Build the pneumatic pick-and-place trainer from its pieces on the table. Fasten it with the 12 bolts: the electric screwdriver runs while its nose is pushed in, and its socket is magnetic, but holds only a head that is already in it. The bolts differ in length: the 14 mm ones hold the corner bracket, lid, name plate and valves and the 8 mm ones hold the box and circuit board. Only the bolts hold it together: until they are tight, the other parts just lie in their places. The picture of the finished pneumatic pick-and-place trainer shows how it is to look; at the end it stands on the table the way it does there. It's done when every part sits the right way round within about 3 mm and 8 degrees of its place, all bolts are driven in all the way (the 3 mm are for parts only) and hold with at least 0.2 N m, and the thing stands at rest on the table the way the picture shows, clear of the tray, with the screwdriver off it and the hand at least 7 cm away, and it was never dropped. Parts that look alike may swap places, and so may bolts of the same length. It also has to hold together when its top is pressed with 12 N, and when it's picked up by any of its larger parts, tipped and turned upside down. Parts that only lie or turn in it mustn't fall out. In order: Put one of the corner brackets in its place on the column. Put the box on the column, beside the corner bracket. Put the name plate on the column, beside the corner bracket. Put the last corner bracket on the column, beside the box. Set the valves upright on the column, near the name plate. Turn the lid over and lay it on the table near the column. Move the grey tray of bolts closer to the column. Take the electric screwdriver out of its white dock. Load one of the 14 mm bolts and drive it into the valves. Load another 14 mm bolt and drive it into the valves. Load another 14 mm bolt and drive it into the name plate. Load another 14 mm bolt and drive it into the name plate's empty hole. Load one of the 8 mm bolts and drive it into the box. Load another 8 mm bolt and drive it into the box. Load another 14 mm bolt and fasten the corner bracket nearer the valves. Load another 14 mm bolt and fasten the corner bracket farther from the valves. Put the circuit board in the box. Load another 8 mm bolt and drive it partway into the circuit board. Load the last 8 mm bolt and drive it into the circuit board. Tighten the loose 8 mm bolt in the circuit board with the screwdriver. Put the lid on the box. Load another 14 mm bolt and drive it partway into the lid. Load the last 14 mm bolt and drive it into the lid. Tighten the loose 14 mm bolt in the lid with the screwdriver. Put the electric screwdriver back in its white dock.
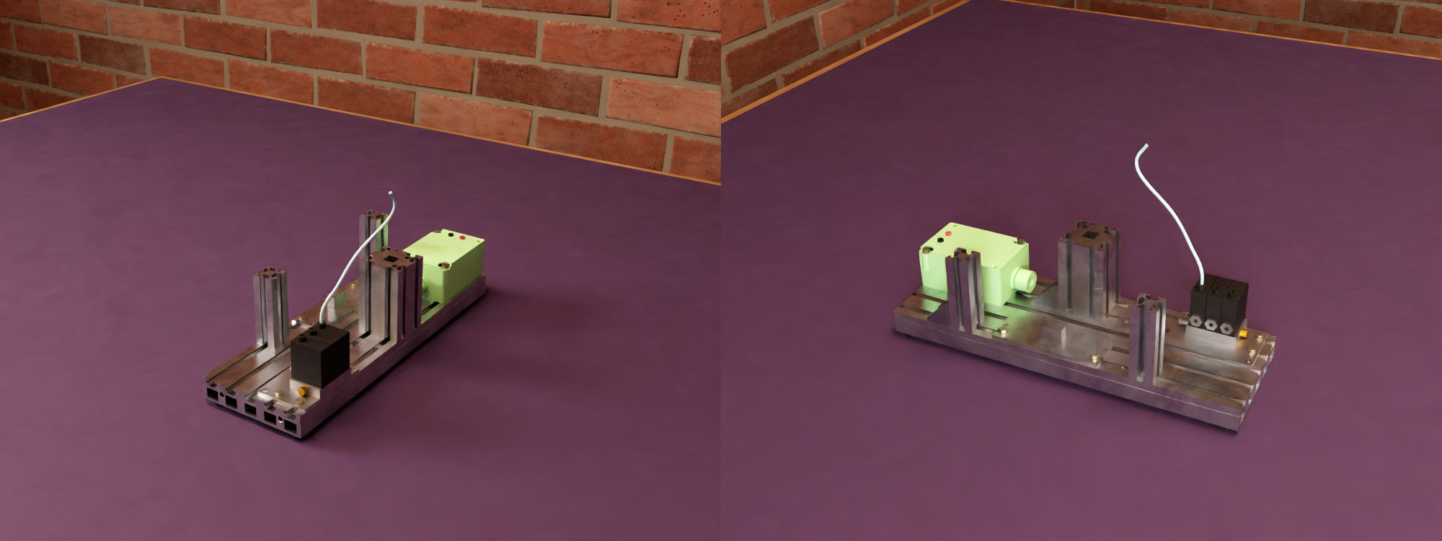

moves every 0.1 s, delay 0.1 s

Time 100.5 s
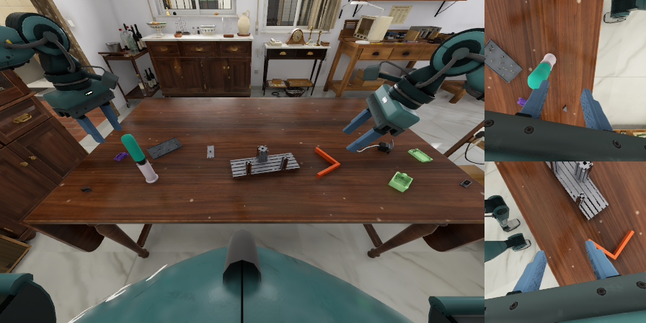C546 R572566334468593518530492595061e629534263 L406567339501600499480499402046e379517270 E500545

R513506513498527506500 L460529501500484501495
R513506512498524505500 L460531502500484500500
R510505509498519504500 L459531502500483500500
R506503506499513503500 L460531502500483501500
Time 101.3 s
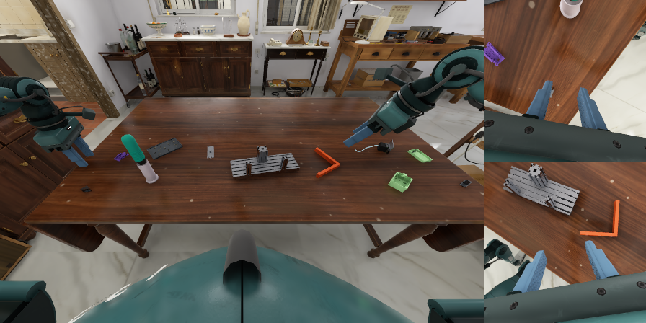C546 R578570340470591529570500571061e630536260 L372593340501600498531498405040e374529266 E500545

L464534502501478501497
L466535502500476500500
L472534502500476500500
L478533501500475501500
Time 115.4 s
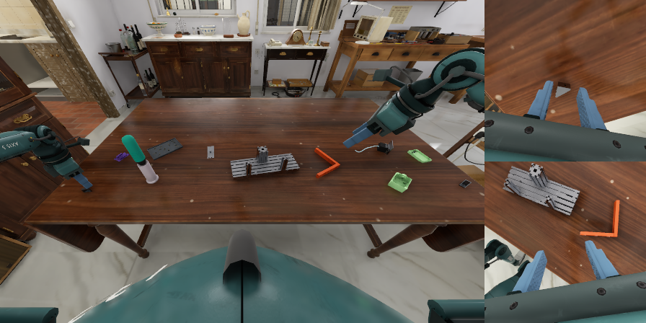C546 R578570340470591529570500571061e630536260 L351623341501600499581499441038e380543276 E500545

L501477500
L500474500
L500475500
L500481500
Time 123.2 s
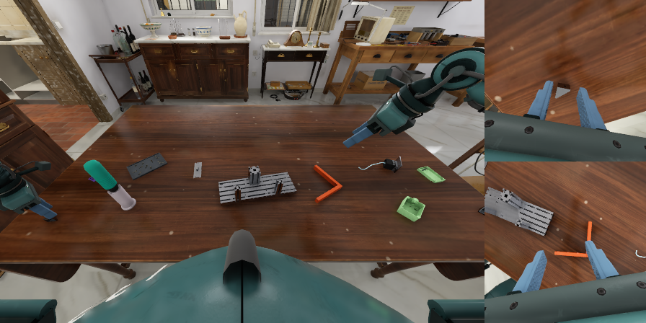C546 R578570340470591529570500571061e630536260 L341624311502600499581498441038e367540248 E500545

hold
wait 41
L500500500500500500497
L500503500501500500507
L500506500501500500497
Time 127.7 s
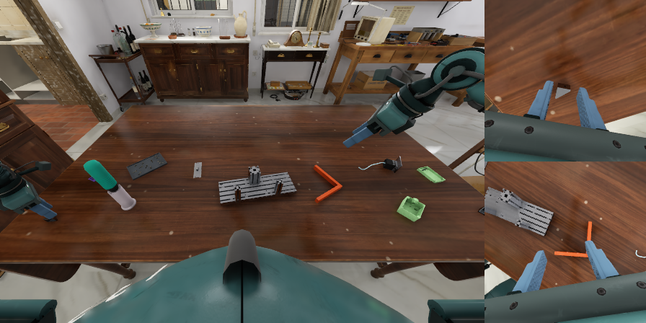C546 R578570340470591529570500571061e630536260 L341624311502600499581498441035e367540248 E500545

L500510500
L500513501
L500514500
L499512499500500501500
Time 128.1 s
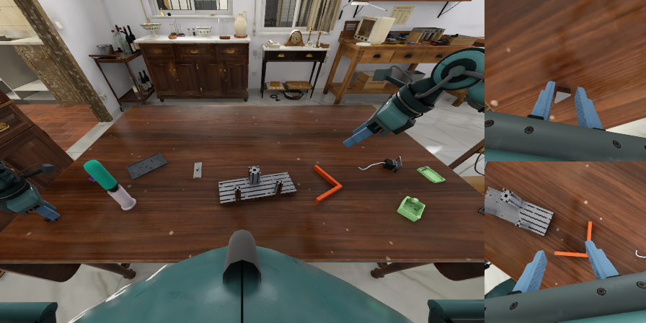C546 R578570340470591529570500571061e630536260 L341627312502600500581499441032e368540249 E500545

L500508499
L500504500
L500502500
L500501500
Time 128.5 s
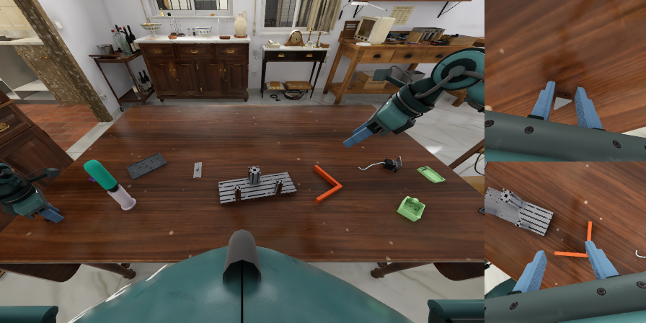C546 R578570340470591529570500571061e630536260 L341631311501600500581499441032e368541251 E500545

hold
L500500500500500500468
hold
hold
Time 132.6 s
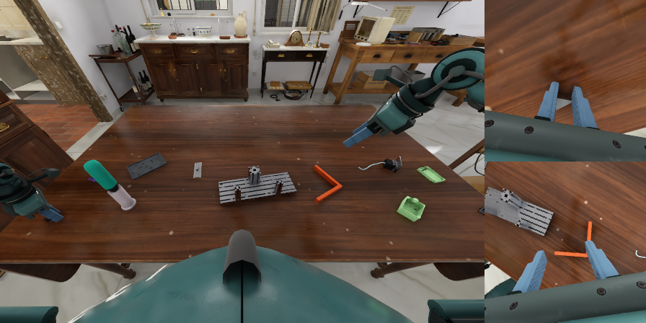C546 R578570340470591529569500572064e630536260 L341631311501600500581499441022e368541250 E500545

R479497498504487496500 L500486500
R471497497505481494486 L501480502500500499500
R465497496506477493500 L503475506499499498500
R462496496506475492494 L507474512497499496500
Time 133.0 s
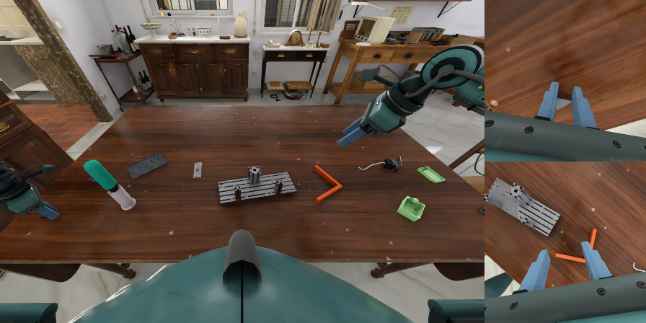C546 R568569339470591528552491585048e628535266 L342624312502600500581499441022e367540248 E500545

R460496496506474492500 L513474520495499494500e506493524
R459496496507473492495 L519474526493498492500
R460496495507473492500 L527476529492497492500
R461496495507474492494 L534478528492498492500
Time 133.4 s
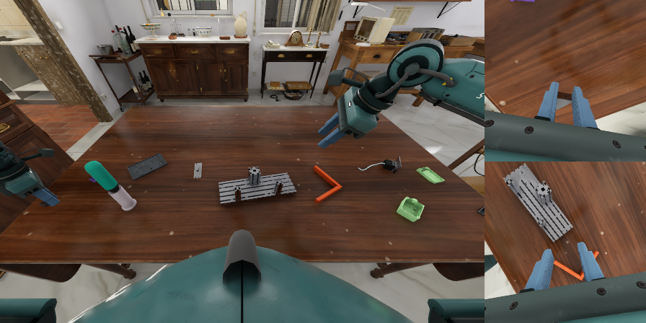C546 R552568338471592525515478596037e622535276 L348614321511599492582486444022e371539260 E500545

R460495496507474493500 L539479527493498492500
R460495496507474493496 L542480524494498492500
R460495496506474492500 L544481522494498492500e515494525
R461496496506474492500 L544482520494498493500
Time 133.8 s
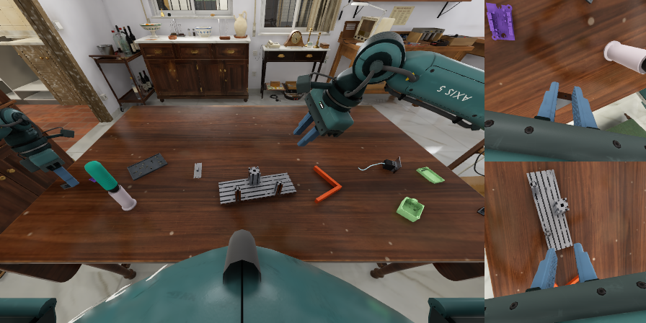C546 R535566336472593524475469592027e612532287 L364606332523596483581472448022e377537272 E500545

R461496496507474492500 L545484518495498493500
R460496496507473492500 L547485517495498493500
R460495496507474492500 L547485517495498493500
R463498496506476493500 L547486516495498494500
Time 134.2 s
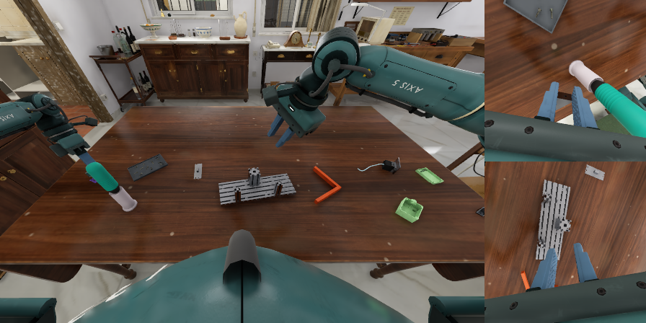C546 R518565334475594522439467572027e599530297 L383600339532592477579460453022e383537281 E500545

R468503498505480494500 L549486515495499494500
R474508500504485496500 L549486513495499494500e517495518
R482513502502491498500 L548487512495498494500
R489515503501495499500 L549487511495498494500
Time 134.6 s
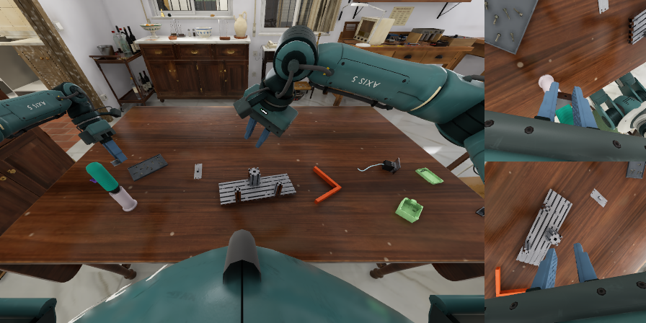C546 R505568333476595522420468551027e590530302 L404595345541587471576450458022e390536288 E500545

R495513502 L549489511495499494500
R497509502 L550488510496499494500
L550488509496498494500
L550489509495498494500
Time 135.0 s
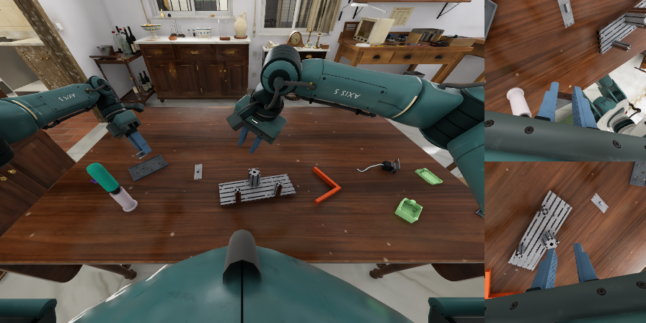C546 R503573334476595522418469548027e588532303 L425590350548581466572441463022e398536294 E500545

L551490508495498494500
L552491507495498494500
L551490506495498493500
L551490504495499493500e525501512
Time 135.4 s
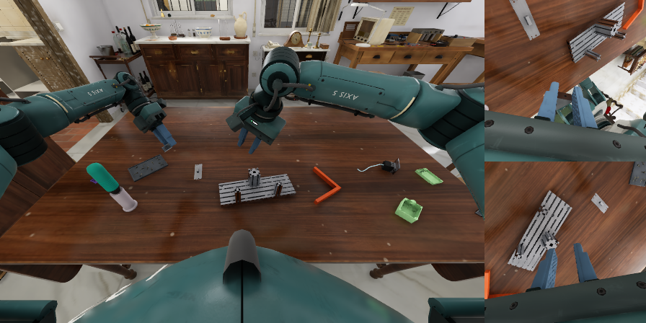C546 R503573334476595522418469548027e588532303 L443586353555575463569434469022e405538299 E500545

L552492503495498493500
L552493502495498493500
L551496500494498493500
L551494499494498493500
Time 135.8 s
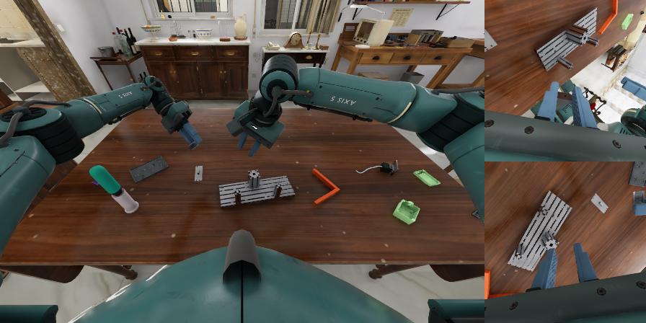C546 R503576334476595522418468548027e588534303 L468585354564564458561424477022e418542305 E500545

L551496495494498492500
L550498491493497491500
L546502486492497490500e504512502
R500500500 L542506482492497489500
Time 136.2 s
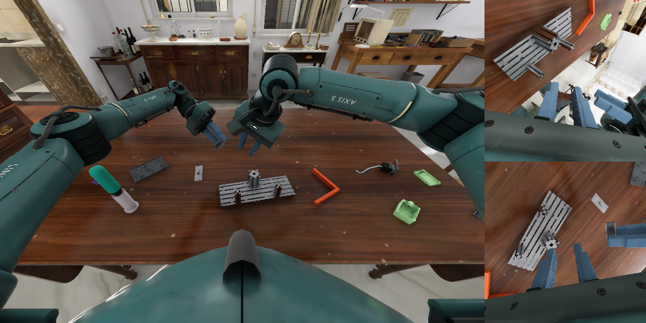C546 R503575334476595522418468548027e588534303 L489584351572552454552416487022e425547306 E500545

L533508479492497490500
L525507478492497490500
L515507482494498493500
L507505489497499496500
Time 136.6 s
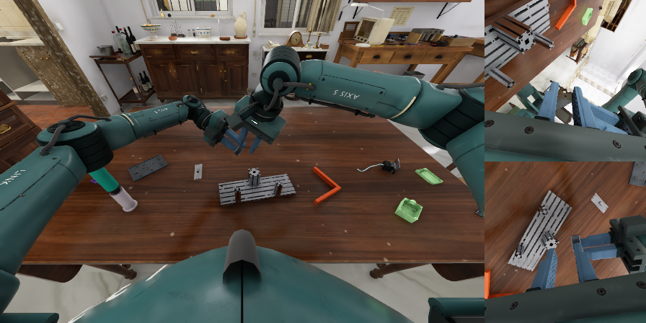C546 R503573334476595522418468548027e588532303 L503585343580535452540408499022e422551305 E500545

L502502495499499498500
hold
L500500500500500500500
L500500500
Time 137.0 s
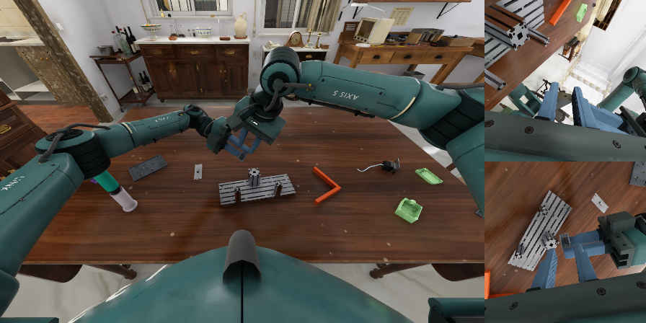C546 R503573334476595522418468548027e588532303 L504586341582533453538407501022e420552304 E500545

hold
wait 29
R500501500
R499503501500501499500
R498507502500502498500
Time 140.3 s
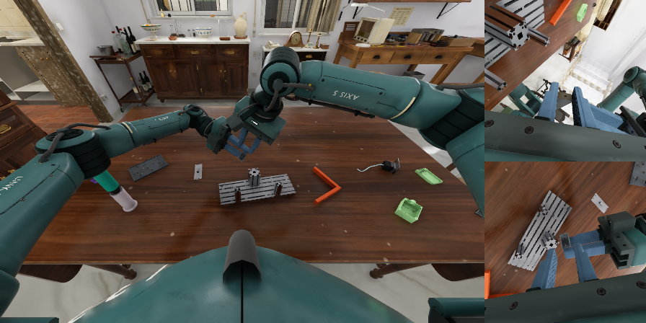C546 R503573334476595522418469549027e588533303 L504586341582533452538407501022e420552304 E500545

R497510503499502498500
R497513504499502498500
R497514504
R496514503
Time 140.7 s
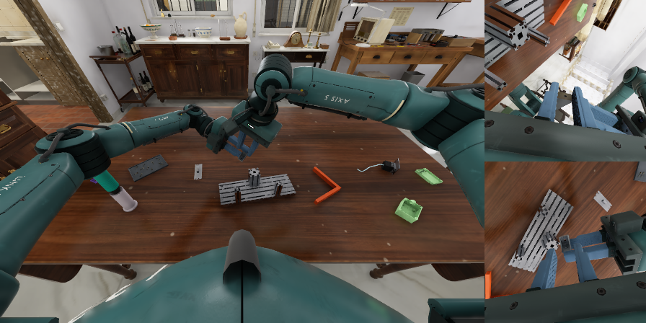C546 R501578336480596521419472551027e585534304 L504586341582533452538407501022e420552304 E500545

R497514503
R498514503
R498511503
R498508502
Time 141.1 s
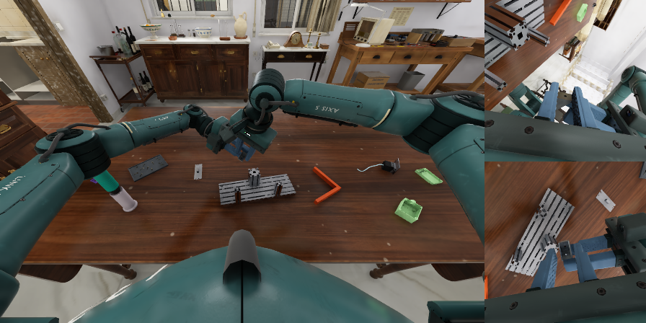C546 R500583337480596521419472551027e584536305 L504586341582533452538407501022e420552304 E500545

R498505501
R499503500
hold
R500500500
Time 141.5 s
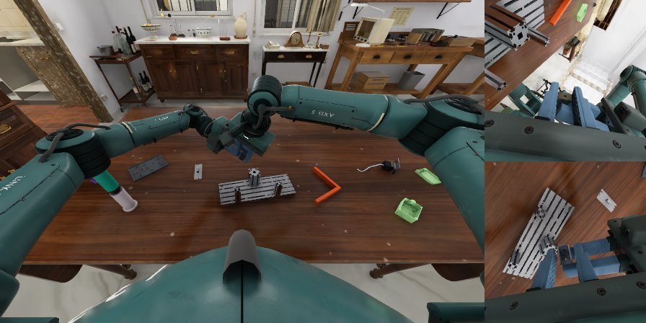C546 R500585337480596521419471551027e584538305 L504586341582533452538407501022e420552304 E500545

R500500500500500500473
hold
hold
hold
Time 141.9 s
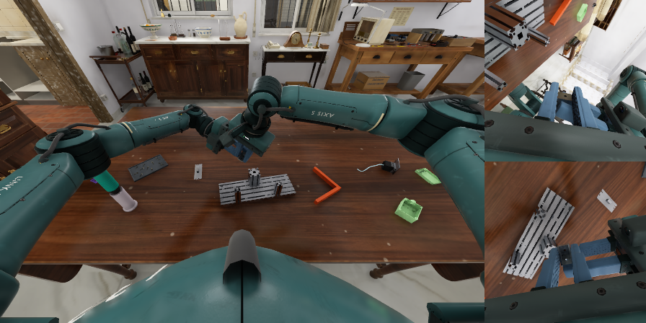C546 R500586337480596521419471551018e584538305 L503586341582533452538407501022e420552304 E500545

hold
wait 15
L500500500500500500515
L500500500500500500510
hold
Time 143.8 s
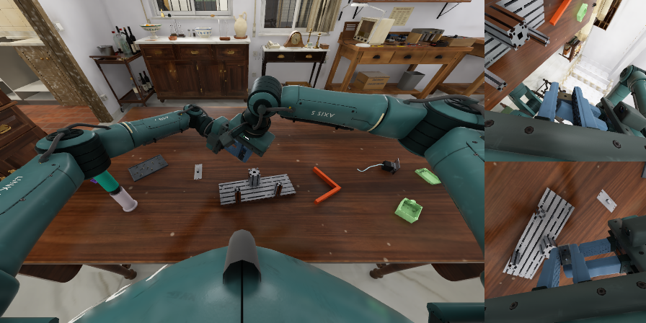C546 R500585337480596521419471551017e584538305 L503586341582533452538407501029e421552304 E500545

hold
hold
L498499501
L496498503
L492497505
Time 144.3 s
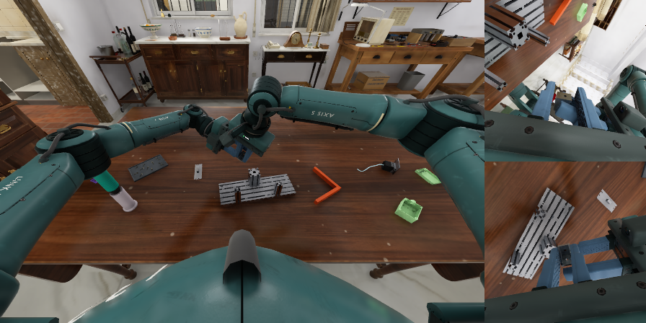C546 R500585337480596521419471551017e584538305 L503585341582533452538407501032e420552304 E500545

L488495507
L484493509
L481492511
L480492511501500500500
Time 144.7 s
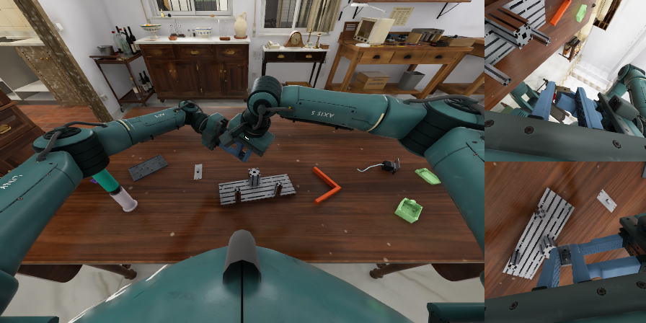C546 R500585337480596521419471551017e584538305 L497583344582533452538407501032e420551304 E500545

L479493510502500501504
L474494506506501504500
L468495503510501506506
R501502501499503499500 L461496499516502509500
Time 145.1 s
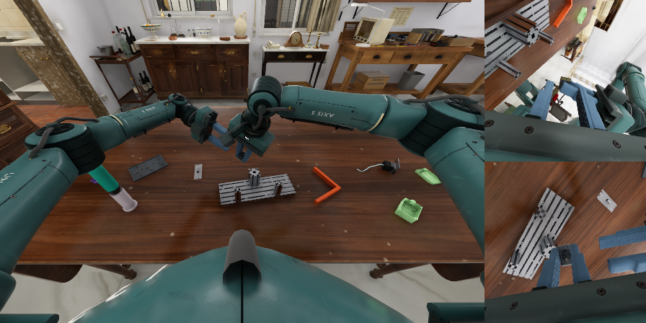C546 R500586337480596521419471551017e584538305 L487580348580538454541409495040e415547303 E500545

R501506502499507497500 L456497495520502512506
R501511503498513495500 L453497493523502514500
R502516504497519492500 L451496493524502514507
R503521506496525490500 L450496493524503515500e460475470
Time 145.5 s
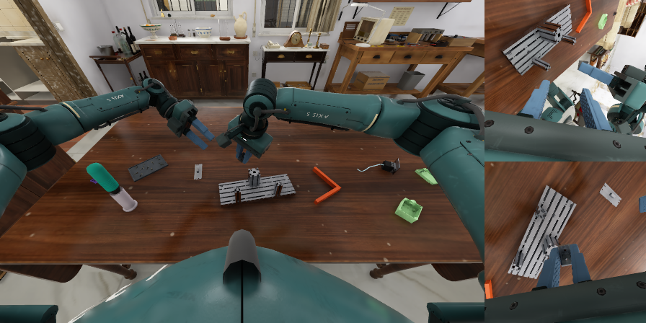C546 R500589338488597521425477562017e579538307 L469579346570563468555423469052e397537294 E500545

R504524507496528488500 L451496494524503515504
R504525507496530488500 L451495494525503515500
R504526505495529488500 L451497493524502514500
R503525504496526490500 L450494494524502514500
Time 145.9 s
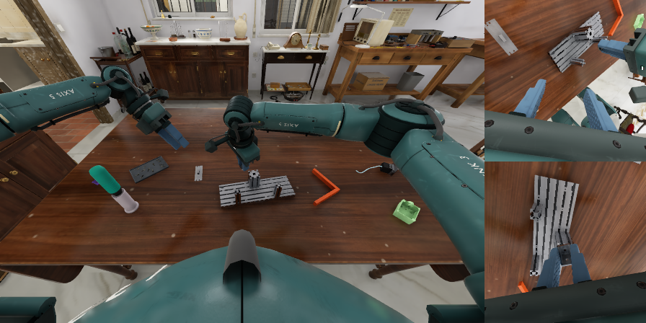C546 R502601341512598515454492589017e565542309 L448579343553584492567452444059e382533279 E500545

R502526503497521491500 L451494494524503514500
R502528502498515494500 L456494495522503513500
R502529502499509496500 L462494496519502512504
R501528501 L473496498513501508500
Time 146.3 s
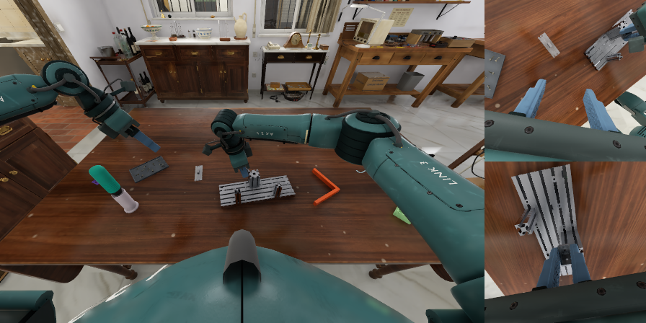C546 R503613342526597505480500598017e556548309 L429577341537591520571487431059e372532262 E500545

R501527500 L483497499508501505500
R500523499e499516499 L492499499504500503497
R500520499 Le500500497
R499513500 L499500500
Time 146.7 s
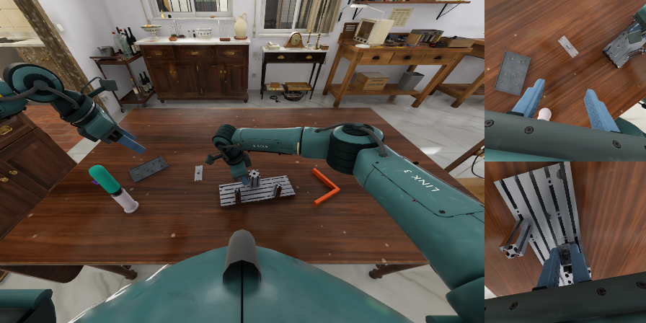C546 R503622342527596505481500598017e555552308 L423574340530590530571500429060e370533258 E500545

R500508501 L500498501
hold
hold
hold
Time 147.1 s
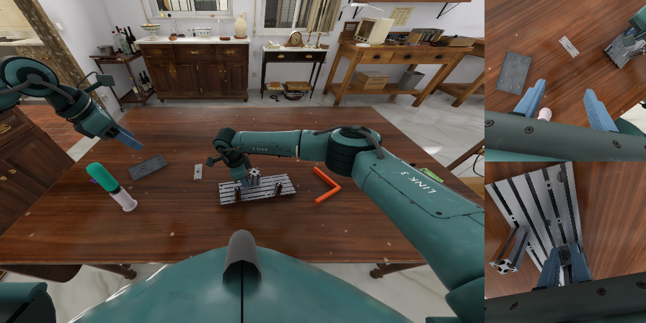C546 R503624342526596505481500598017e555553308 L422573340530590530571500430060e371530258 E500545

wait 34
R500501500
R501501500499501499500
R501502501
R502504501499501498500
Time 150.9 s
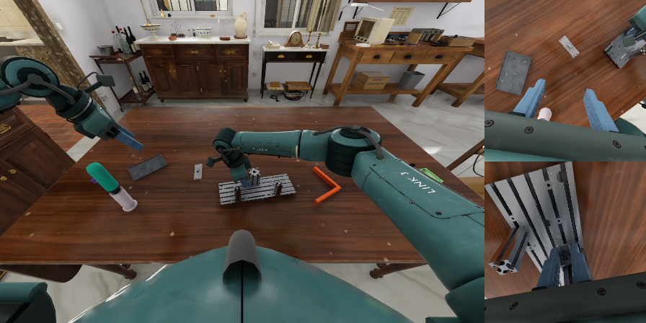C546 R503624342527596504482501598017e554553308 L422573340530590530571500430060e371530258 E500545

R502505501499501498500
R501505501
R501504501499500499500
R500503500
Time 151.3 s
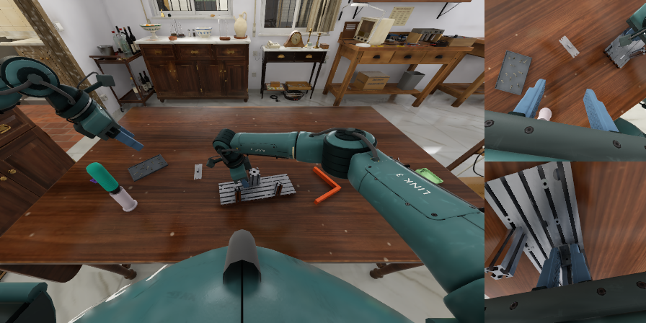C546 R504626343529596502483503599017e552554308 L422573340530590530571500430060e371530258 E500545

R500502500500500500500
hold
R501501500
R501501500
